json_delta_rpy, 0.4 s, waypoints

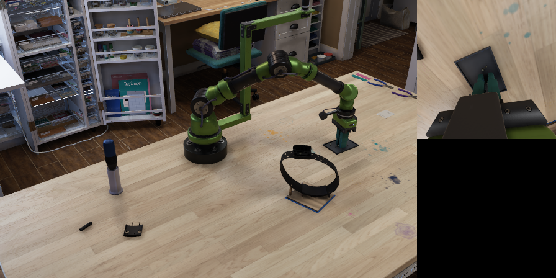R 283 448 777, 0 0 -100, 96 -29 0, 11. Camera 1307 -844 1757, -72 47 -52, 56 83 -3

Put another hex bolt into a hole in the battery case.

{"arm": {"position": {"x": -0.1, "y": -0.1, "z": -2.0}, "grip": 0.00}}
